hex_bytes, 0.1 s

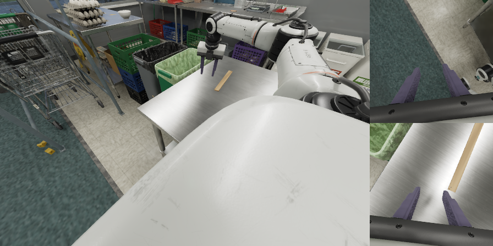R 135 381 700, 4 96 27, 96 4 -29, 56. L -463 258 20, -10 98 17, 90 2 44, 56. Base. Head -49 51. Camera 505, 0 78 63, 100 0 0

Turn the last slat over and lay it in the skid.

86D8DC8967BD82C8919017FF6F57E18098107688FC800800800800800
